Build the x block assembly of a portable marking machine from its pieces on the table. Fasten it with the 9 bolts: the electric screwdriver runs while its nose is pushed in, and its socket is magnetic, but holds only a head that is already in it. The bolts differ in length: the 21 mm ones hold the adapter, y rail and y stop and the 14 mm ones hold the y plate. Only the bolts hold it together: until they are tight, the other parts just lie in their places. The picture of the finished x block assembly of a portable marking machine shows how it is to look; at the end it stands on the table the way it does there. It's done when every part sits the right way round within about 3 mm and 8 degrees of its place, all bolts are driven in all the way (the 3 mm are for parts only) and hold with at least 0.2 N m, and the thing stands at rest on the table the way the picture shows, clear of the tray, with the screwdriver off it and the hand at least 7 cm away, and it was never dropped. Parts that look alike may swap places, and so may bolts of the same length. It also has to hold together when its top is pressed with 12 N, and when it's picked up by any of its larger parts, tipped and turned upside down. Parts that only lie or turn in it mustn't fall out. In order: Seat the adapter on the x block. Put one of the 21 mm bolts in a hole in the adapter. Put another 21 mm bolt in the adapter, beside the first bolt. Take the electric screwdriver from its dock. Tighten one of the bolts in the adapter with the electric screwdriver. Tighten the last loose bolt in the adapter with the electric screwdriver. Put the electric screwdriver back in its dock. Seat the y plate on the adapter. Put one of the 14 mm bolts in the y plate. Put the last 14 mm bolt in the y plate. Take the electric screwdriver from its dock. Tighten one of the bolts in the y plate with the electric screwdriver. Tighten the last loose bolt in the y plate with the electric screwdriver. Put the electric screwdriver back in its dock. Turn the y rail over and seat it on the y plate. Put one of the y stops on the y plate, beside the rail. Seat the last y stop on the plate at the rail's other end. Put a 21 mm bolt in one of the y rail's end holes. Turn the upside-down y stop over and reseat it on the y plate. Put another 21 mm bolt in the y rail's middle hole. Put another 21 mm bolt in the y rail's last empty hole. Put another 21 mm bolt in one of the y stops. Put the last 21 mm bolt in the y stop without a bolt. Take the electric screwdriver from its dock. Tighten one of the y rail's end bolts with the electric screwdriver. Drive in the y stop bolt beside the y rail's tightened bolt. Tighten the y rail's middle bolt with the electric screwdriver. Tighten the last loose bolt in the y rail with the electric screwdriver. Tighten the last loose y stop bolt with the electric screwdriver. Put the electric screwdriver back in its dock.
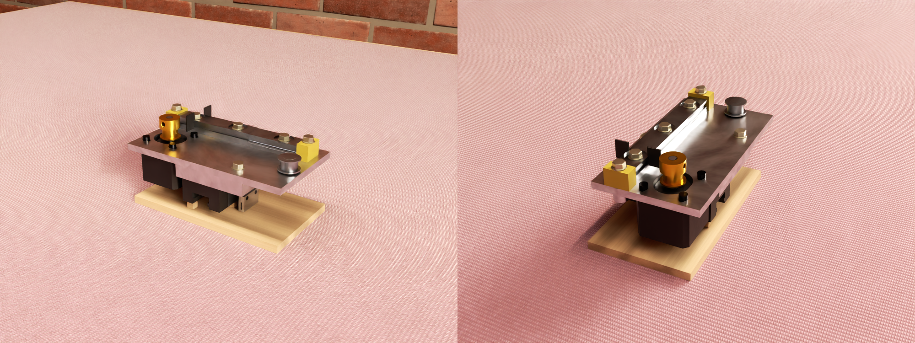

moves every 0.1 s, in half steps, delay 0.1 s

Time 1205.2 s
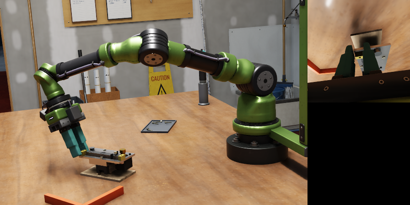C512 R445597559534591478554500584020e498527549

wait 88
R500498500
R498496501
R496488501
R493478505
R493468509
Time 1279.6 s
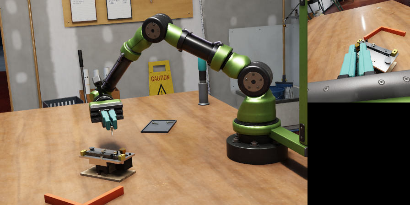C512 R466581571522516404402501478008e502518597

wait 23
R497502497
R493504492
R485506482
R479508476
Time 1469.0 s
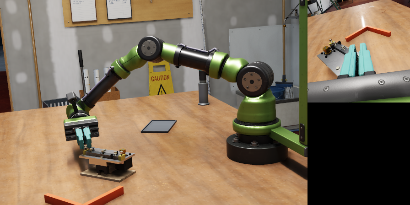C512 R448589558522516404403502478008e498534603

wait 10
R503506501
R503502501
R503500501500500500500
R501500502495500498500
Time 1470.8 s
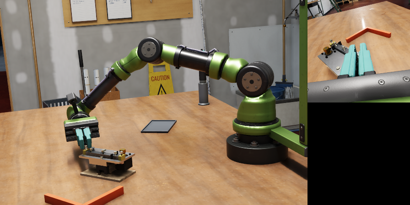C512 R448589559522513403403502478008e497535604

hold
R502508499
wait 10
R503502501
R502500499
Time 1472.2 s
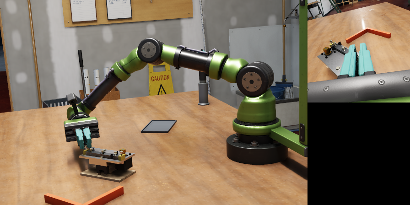C512 R448589558522512403402502478008e497536604

R500500500504500499500
R497502499504500501500
R497504499
hold
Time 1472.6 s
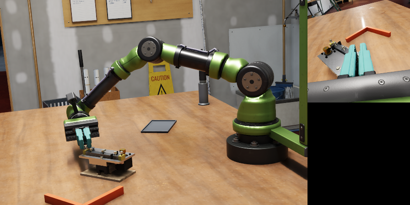C512 R448589558522515404402502478008e497535604

R500506500
R502508499
hold
hold
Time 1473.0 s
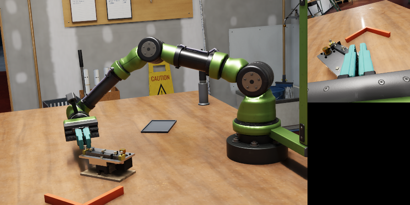C512 R448589558522514403402502478008e497535604

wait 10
R500502500
R503500501
hold
R503502501
R500504500
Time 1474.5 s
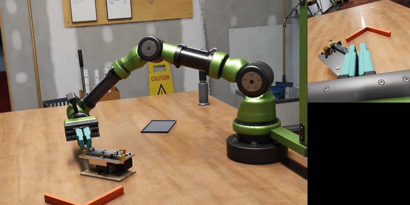C512 R449589558522515404402502478008e498534604

R500508500
hold
R503508501503500501500
hold
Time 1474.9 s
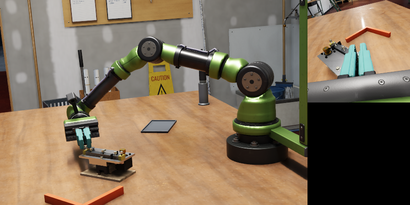C512 R448589558522514403402502478008e497535604

hold
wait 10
R501502502
R500500500
R498502501499500498500
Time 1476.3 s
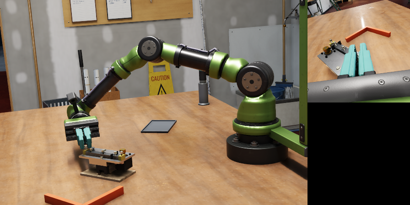C512 R449589559522515404402502478008e498534604

R497502499497500497500
R497504499
hold
R500506500
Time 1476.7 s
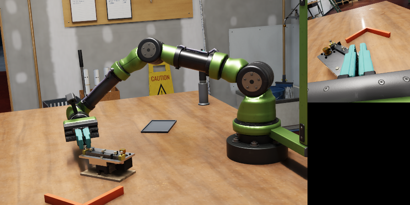C512 R448589558522513403402503478008e497536604

R501506502
hold
R501508502
hold
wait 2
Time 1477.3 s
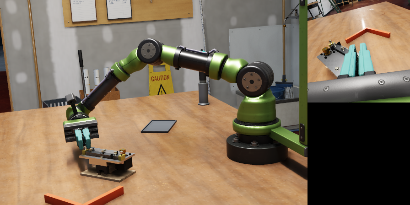C512 R448589558522512403402503478008e497536604

hold
hold
hold
R501506502
hold
R501504502
R501502502
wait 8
R501502502502500499514
R501502502502500499508
hold
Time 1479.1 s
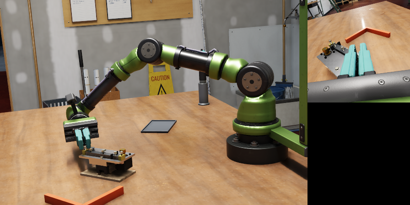C512 R448589558522513403402503478008e497536604

hold
hold
hold
hold
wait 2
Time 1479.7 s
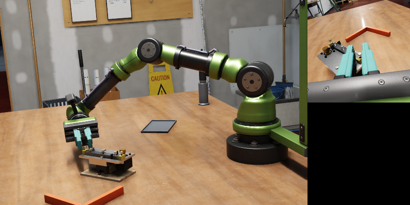C512 R448590558522514403402503478016e497536604

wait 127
R501496502
R499490504
R501482515501500504500
R505474526503500509500
R517468541506502521500
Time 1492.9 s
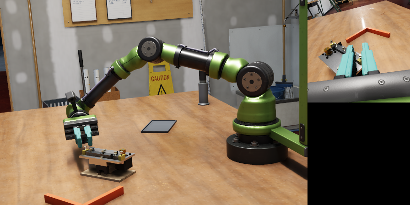C512 R448588560522514403402502478016e498534604

R525466553510504533500
R538472563516506545500
R551480571520508556500
R557486575524506561500
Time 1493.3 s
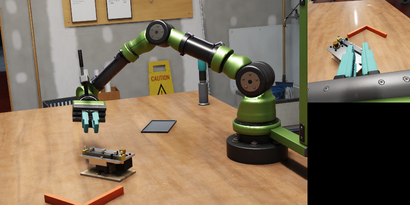C512 R453581570514526404404481481016e506521609

R556490578529502562500e571418498
R552492579532500561500e559424475
R552492579534498560534e555432465
R554494580537494557500e554442466
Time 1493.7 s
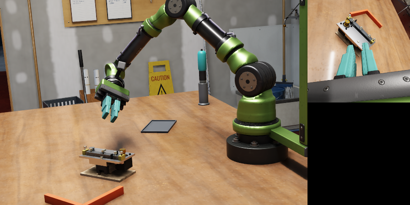C512 R465579587494546412420445476016e522503609

R555496582542490553500e548450463
R554496585545488550500e547456464
R554496585549486546500e545462465
R555494587551482541500
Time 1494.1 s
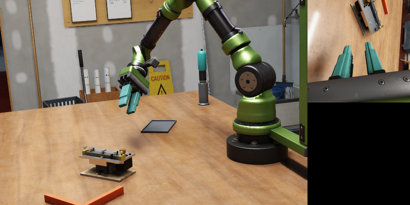C512 R476577605475565428449428453035e533492602

R554494585555480535500e542472470
R553496587556478531500
R551496588558476526500e534480475
R552498592560474519500
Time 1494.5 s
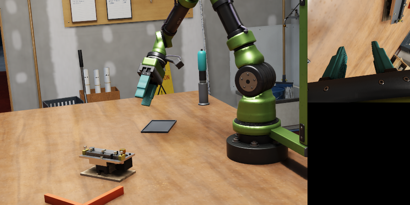C512 R488576623463580453476443422050e542485596

R553496594560474513500
R553498596560472508500e518492485
R552500596560470502500
R552500596557470494500
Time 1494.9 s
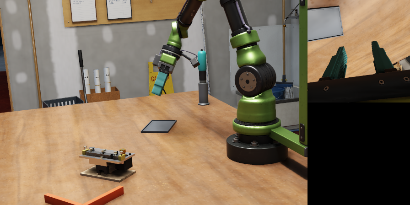C512 R499576644459590483498481402050e548483592

R552500598557470488500
R553500596557468482500
R553500596555468476500
R552498596551470471500e479508507
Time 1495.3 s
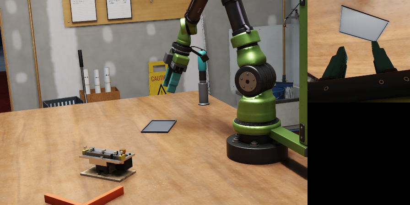C512 R510576664467593514522522405050e549482592

R550498597547470466500
R548500598543470459500
R549504599541472454500
R549506599537474449500
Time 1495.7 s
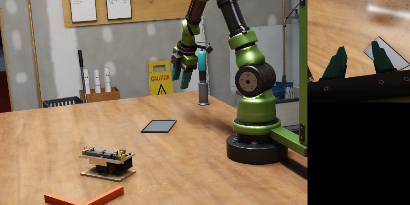C512 R521576685483590540550543425050e545484596

R547506600532476446500
R546506598525478444500
R545506594521478441500
R540506588518482443500
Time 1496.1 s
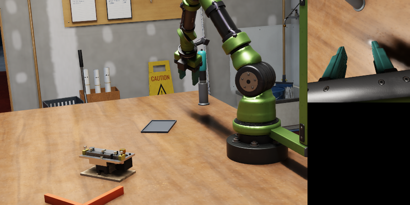C512 R531577706507580559578533446050e533492604

R534504577513486448500
R526504561509490461500
R517504543505492473500
R509504524503496484500
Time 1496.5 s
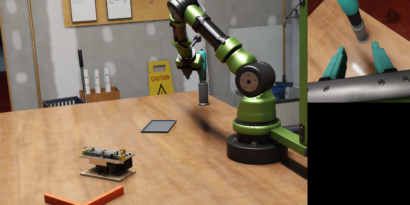C512 R539577722527568569591506459050e521505612

hold
hold
hold
hold
hold
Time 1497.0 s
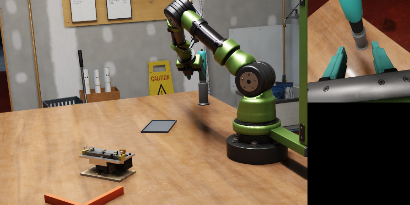C512 R540578726530565570592500460050e519509614

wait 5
R503500503
R505502507
R510504516
R513508525
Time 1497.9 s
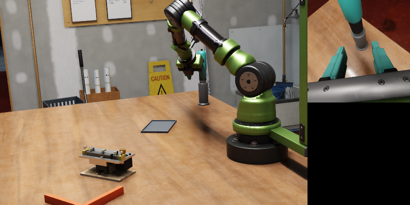C512 R540578726530565570592500460050e520509615

R516510533
R517512534
R517510536
R515506537
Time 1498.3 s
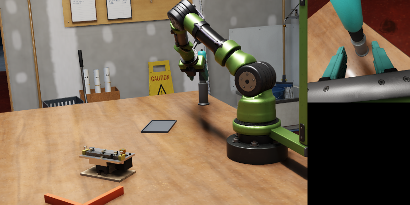C512 R543580732530565570592500460050e522512621

R514504533502500499500
R512504528e505520519
R509502520
R505500513
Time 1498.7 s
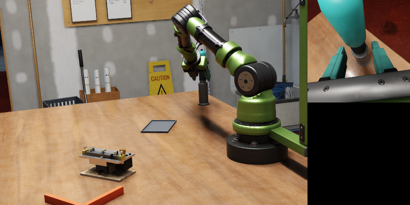C512 R546581740530564570592500460050e525516627

R501500508
hold
hold
R500500500500500500460
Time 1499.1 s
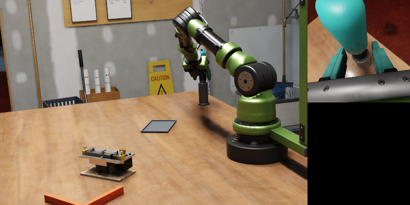C512 R547581742530564570592500460050e526517628

R500500500500500500460
R500500500500500500460
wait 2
R500500500500500500464
hold
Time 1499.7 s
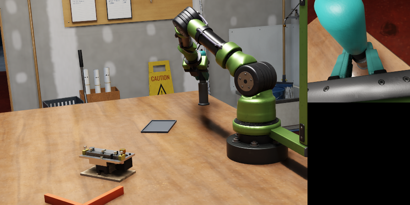C512 R547581742530564570592500460030e526517628

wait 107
R500494500
R500486500
R500468500e502486493
R502448499
R500436500
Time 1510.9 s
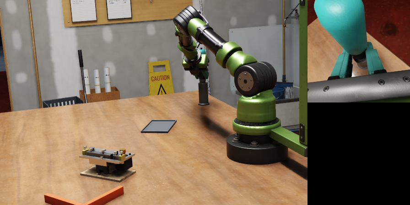C512 R547579741530565570592500460030e526516627

R501432502
R501434502e507482491
R500440500
R494448494e500486487
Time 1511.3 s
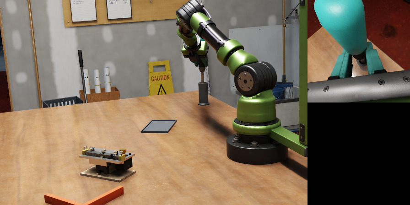C512 R547565742530565570592500460030e529511625

R487454488499500503500
R472466476496500506500
R459478462494500506500
R444490444491500510500
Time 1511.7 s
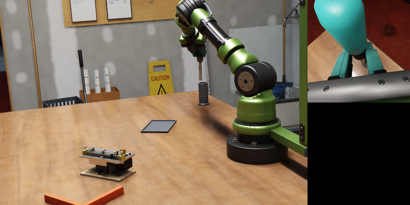C512 R544556739529566569592502460030e529507622

R435496432489500510500
R431502425487498511500
R433506420486498509500
R433508420486496509500
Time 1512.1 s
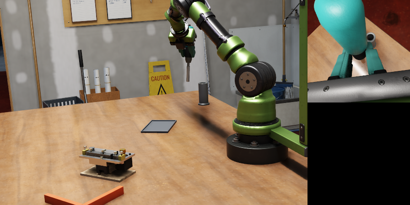C512 R531555725523573564592505461030e526501612

R433510420488496507500
R434510417487496505500
R438508416487494505500
R442506415489494504500
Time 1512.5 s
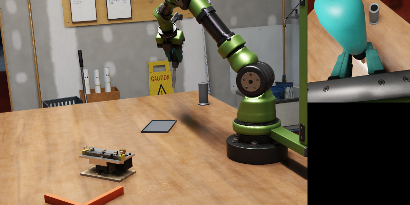C512 R517557708517580557593506463030e525495601

R445506411490492502500e499482445
R446506409489490500500
R447504411491490499500
R449502412493490498500
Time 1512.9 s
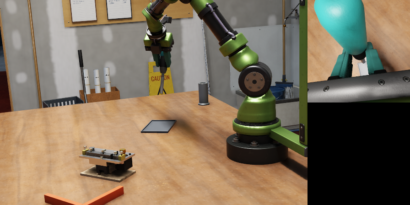C512 R505559689513585552595505468030e526491589

R453500411495488498500
R455500410494486496500
R453500411496484495500
R452500409501482496500
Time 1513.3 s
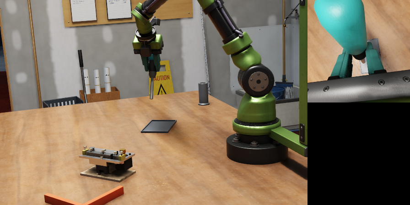C512 R495559670510587549597502477030e530487579

R452500409502480495500
R454500408502478495500
R454498408505476496500
R454498408508474497500e528490466
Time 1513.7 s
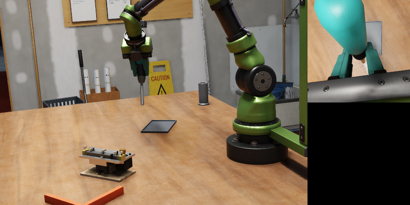C512 R485559650506586551600499491030e536484571

R452498409508472497500
R453498411508470499500
R454496413511470500500
R453496411511470502500
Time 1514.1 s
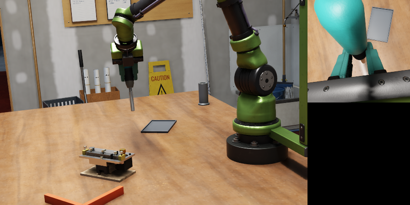C512 R476559631496583556599497511030e542482565

R450496409511468502500
R452496409510466505500
R455496406510466505500
R458496402510466505500
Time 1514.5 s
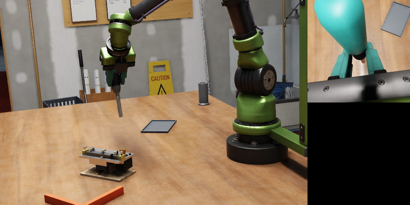C512 R466558611481578560594497534030e546482562

R464498400508466505500
R468498399509466507500
R470500400507466508500e513502478
R474500399507468508500
